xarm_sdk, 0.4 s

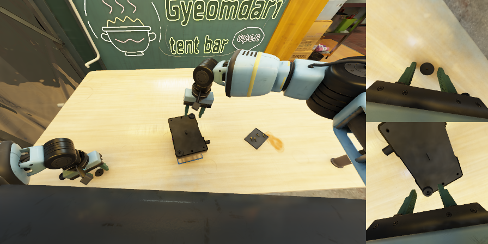R 542 -30 152, 1 14 -99, 0 99 14, 54. L 309 381 14, 0 -1 -100, -58 82 -1, 54. Base. Camera 174 3 575, 60 2 -80, 4 -100 0
right.set_servo_cartesian([542.2, -29.5, 152.0, 172.1, 0.5, 179.9])
right.set_gripper_position(417)
left.set_servo_cartesian([308.7, 380.8, 13.8, -179.7, -0.2, -144.8])
left.set_gripper_position(416)
base.move(0.0, 0.0, 0.0)

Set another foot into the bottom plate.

right.set_servo_cartesian([502.6, -32.9, 172.6, 144.2, 0.3, 179.7])
left.set_servo_cartesian([308.8, 380.7, 11.6, -180.2, 0.1, -144.8])
left.set_gripper_position(239)
